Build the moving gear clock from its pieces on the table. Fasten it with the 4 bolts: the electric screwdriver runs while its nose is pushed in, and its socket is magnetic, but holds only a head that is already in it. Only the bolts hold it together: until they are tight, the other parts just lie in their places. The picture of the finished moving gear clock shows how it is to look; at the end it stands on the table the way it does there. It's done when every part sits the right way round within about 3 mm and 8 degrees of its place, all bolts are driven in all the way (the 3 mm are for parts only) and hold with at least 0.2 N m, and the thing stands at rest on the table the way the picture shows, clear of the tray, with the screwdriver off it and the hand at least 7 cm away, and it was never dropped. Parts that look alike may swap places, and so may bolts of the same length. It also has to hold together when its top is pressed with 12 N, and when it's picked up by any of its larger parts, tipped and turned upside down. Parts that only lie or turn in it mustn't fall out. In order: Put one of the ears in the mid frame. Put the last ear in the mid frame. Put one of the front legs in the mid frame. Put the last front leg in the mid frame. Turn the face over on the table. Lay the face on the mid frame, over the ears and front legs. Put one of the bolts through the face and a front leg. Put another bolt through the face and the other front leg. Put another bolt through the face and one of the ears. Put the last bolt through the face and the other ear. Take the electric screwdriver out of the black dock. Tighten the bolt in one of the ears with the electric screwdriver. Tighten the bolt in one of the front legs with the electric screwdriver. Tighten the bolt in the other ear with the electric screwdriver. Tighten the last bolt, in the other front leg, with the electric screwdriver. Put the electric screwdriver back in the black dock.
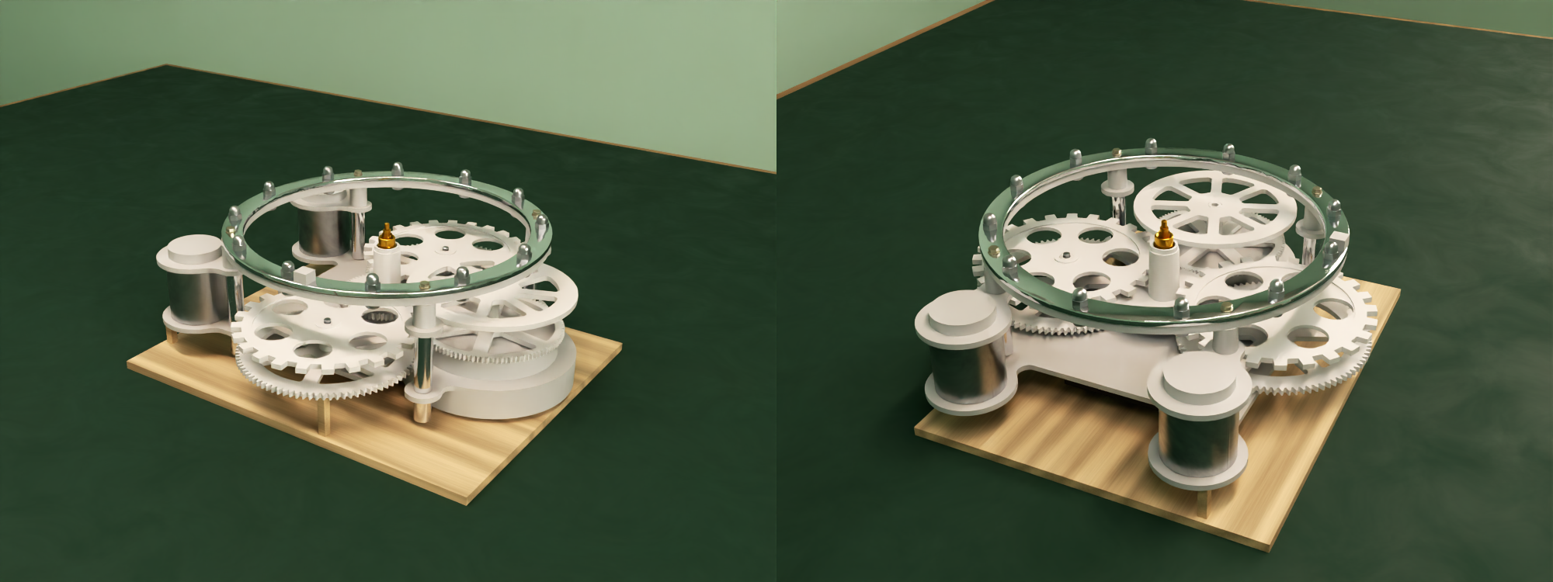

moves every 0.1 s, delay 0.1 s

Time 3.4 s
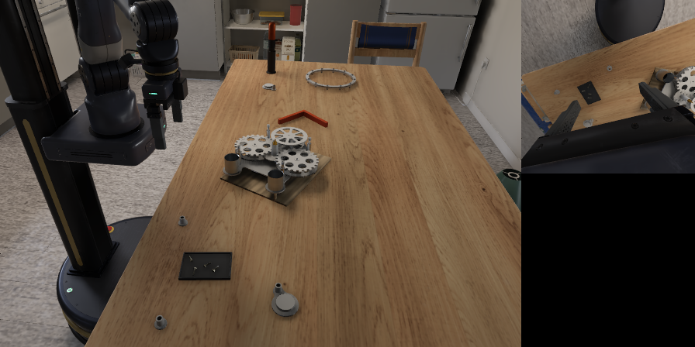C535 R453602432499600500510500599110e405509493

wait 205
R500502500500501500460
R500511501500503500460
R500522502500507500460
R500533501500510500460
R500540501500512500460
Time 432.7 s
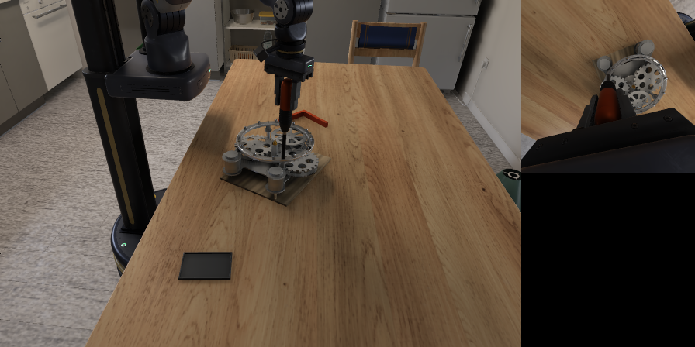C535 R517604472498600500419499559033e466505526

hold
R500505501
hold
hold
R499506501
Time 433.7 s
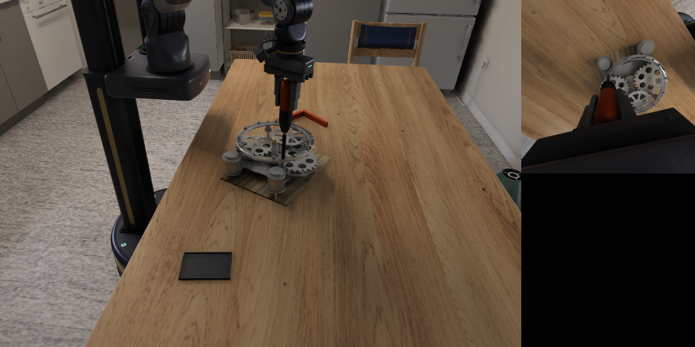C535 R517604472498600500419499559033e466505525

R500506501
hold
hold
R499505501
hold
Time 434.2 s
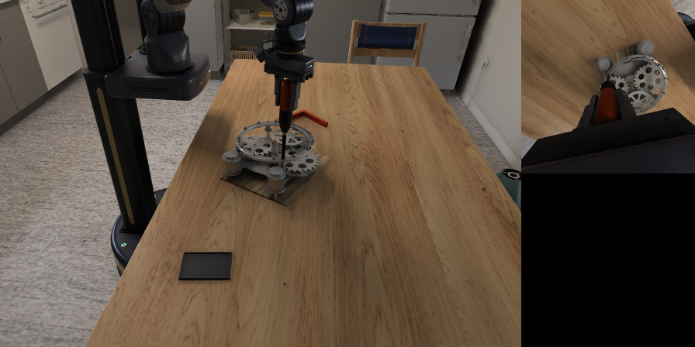C535 R517604472498600500419499559033e466505525

hold
R500506501
hold
hold
hold
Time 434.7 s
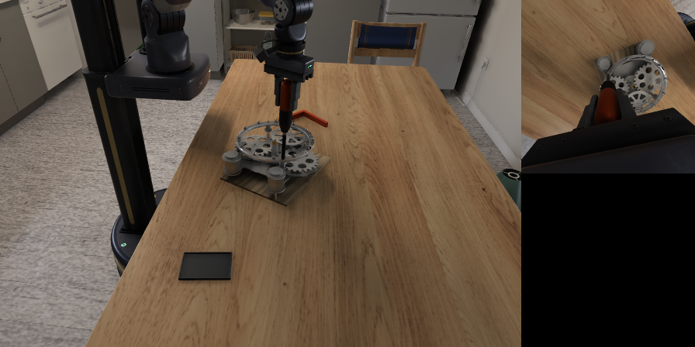C535 R517604472498600500419499559033e466505525

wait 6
R500503501
R500498501
R500493501
R500491501
R501485502
R501479505
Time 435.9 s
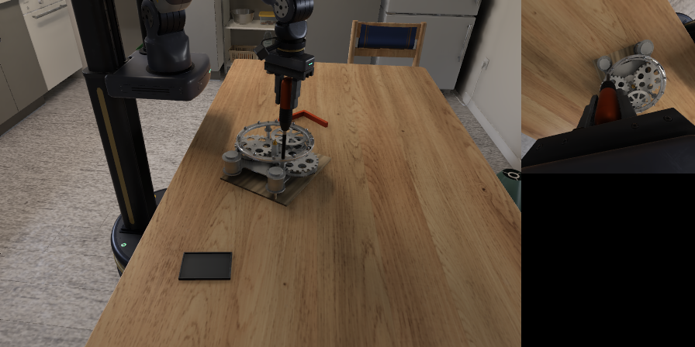C535 R517602472498600500419499559033e466505526

R506482512
R515489525
R522496535
R527497540
R527498541
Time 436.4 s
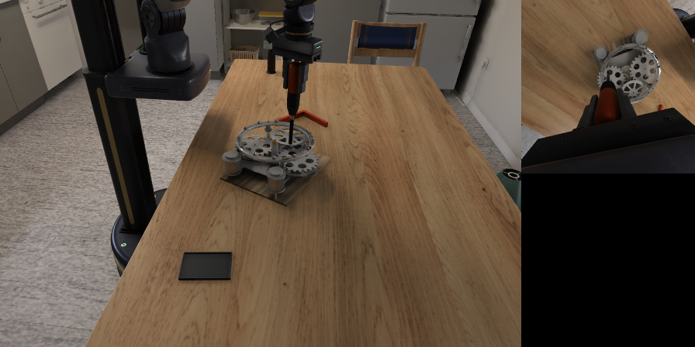C535 R524596482499600500419499559033e466501532

R526498542
R523499538
R519502532
R514506522
R507510511
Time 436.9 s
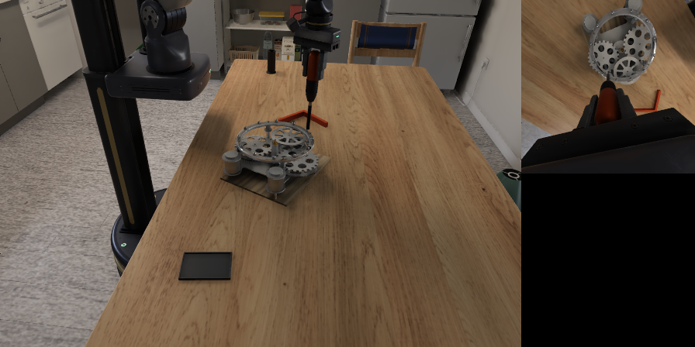C535 R537596503499600500419499559033e472500542

R501510504
hold
hold
R499498500
hold
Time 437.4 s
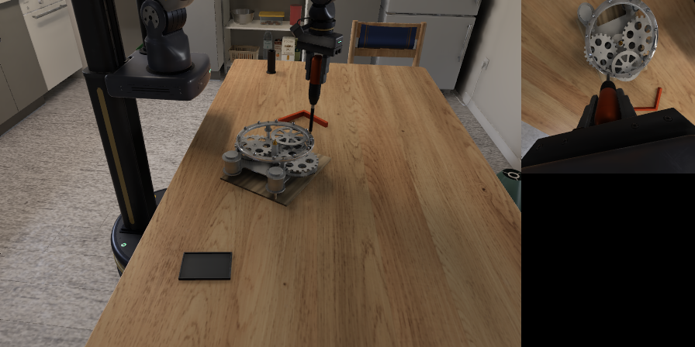C535 R539600506499600500419499559033e474502542

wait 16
R499500500
R498502501
R498504501
R499505500
R499507500
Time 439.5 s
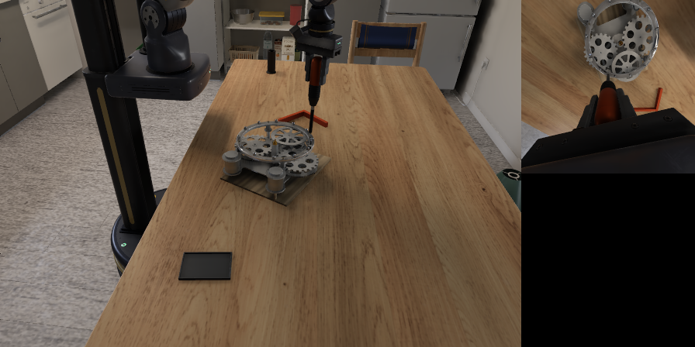C535 R539601506499600500419499559033e474502542

hold
hold
R498504501
R498505502
R499505501
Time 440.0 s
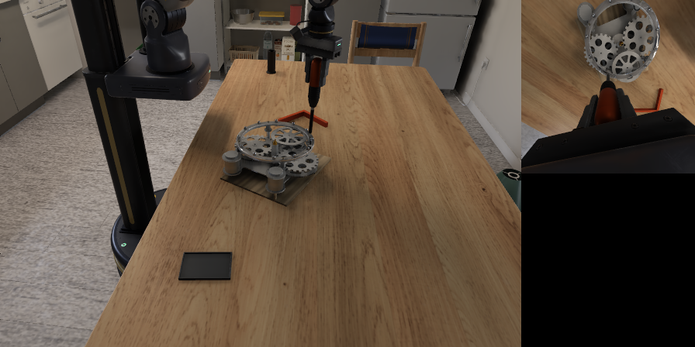C535 R539602506499600500419499559033e474502542

R499504501
R499505501
hold
R498505501
hold
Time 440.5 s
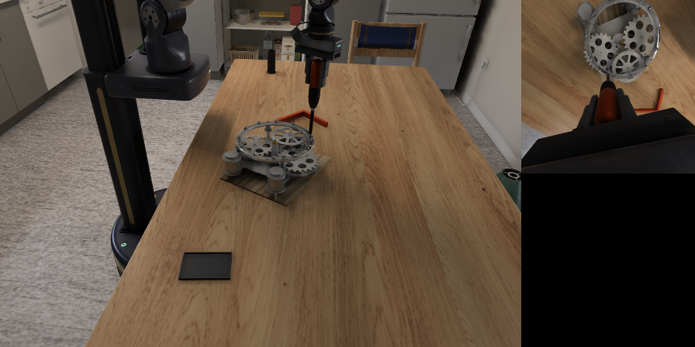C535 R539603506499600499419499559033e475502542

R499505501
R499505501
R499506501
hold
hold
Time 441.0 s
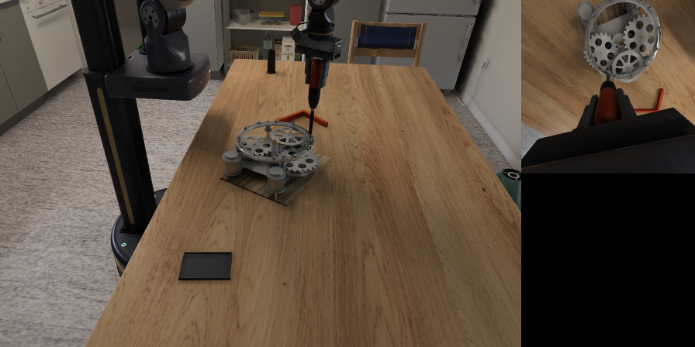C535 R539603506499600499419499559033e475502542

hold
hold
hold
hold
R498506501
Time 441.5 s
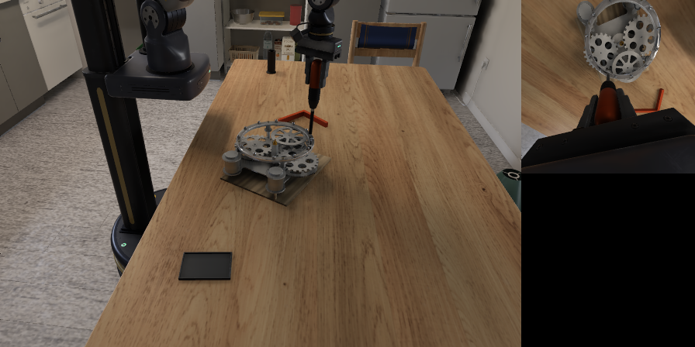C535 R539603506499600499419499559033e475503542

hold
hold
hold
hold
R499506501
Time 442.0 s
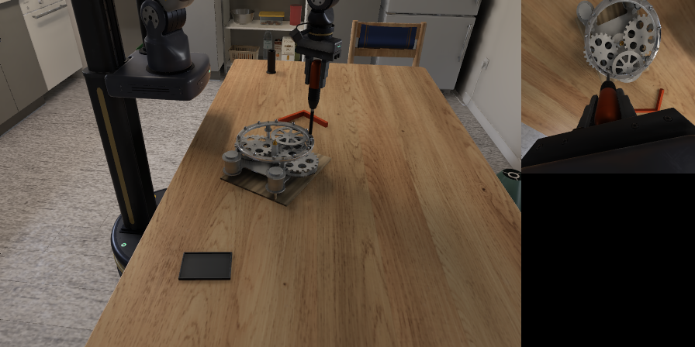C535 R539603506499600499419500559033e475502542

hold
hold
hold
hold
R498506501
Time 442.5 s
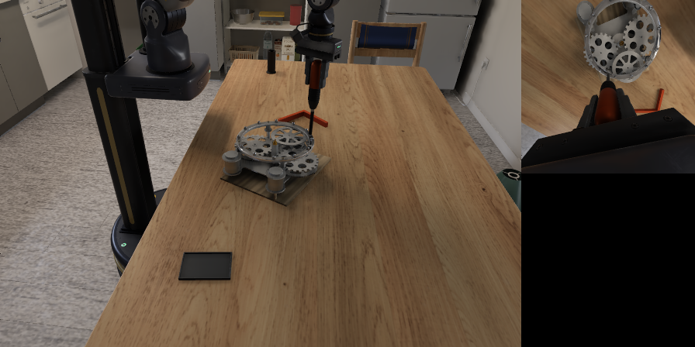C535 R539603506499600499419499559033e475503542

hold
hold
R499506500
hold
R499506501
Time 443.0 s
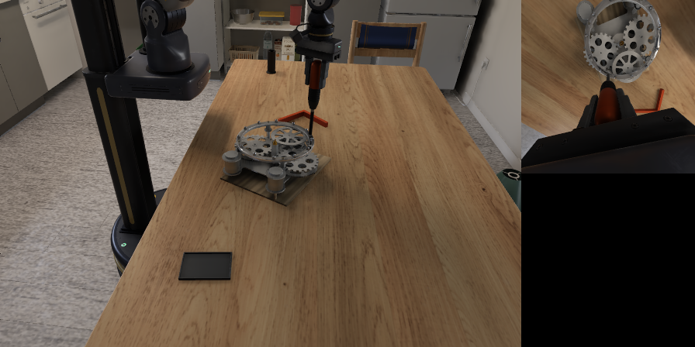C535 R539603506499600500419499559033e475503542

hold
hold
hold
hold
R498506501
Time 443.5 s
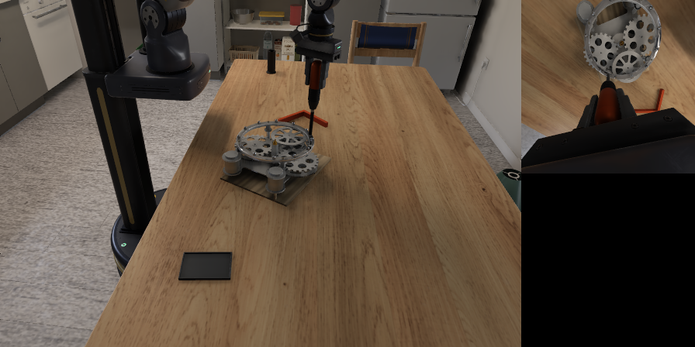C535 R539604506499600499419499559033e475503542

hold
hold
R499506501
hold
hold
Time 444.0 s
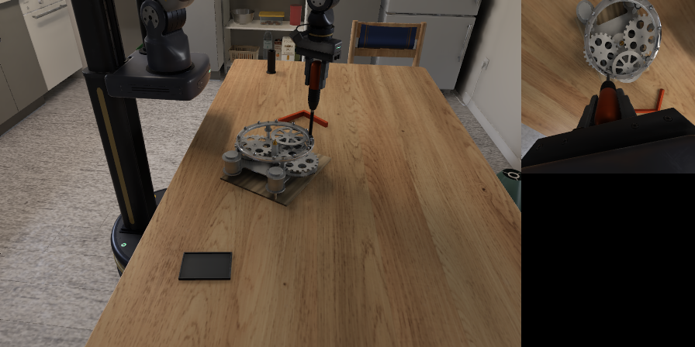C535 R539604506499600499419499559033e475503542

hold
R499506501
hold
hold
R498506501
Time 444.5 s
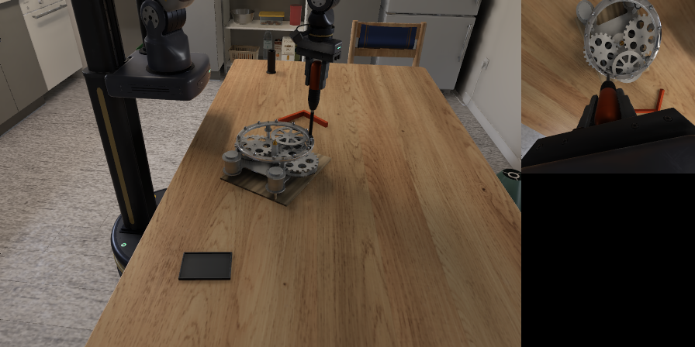C535 R539604506499600499419499559033e475503541

hold
hold
R499506501
hold
hold
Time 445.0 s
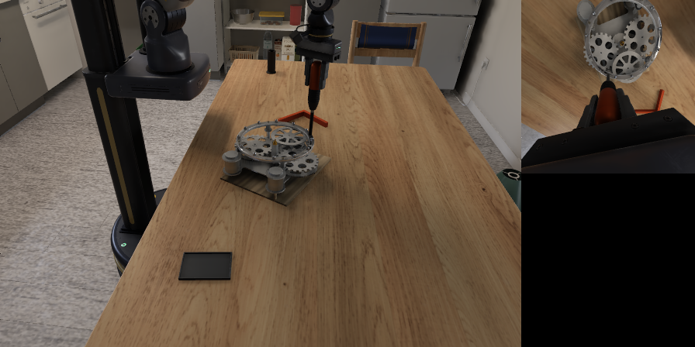C535 R539604506499600499418500558033e475503542

hold
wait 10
R499503501
R499498501
R499492501
R499487501
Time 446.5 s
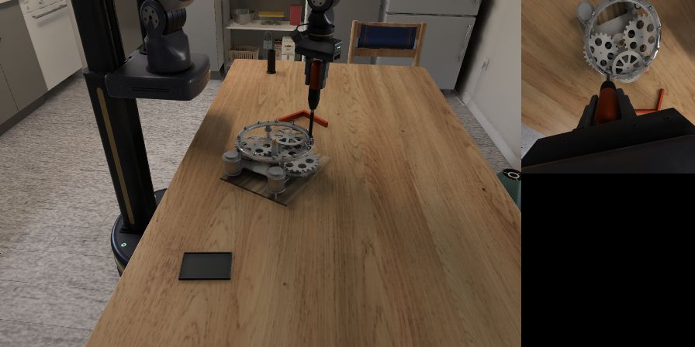C535 R539603506499600499419499559033e475503542

R495482500
R486483497
R474488494
R461494491
R453498489
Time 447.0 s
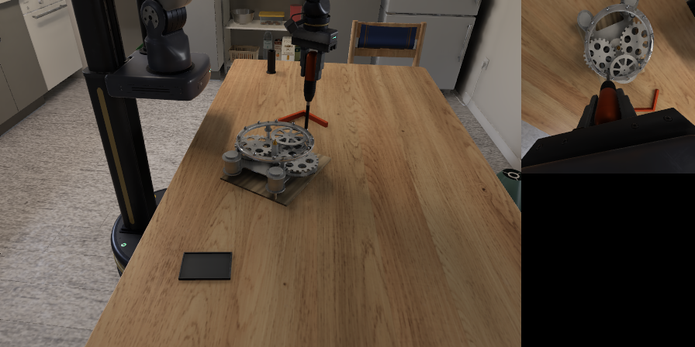C535 R533597504499600500419499559033e469498543

R453498489
R453498490
R453499491
R451499491
R451498490
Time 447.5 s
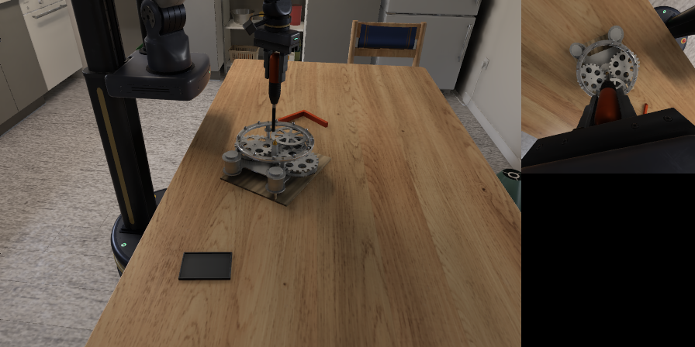C535 R508597498499600500419499559033e455490543

R456499490
R461502492
R472506495
R487510498
R496509500
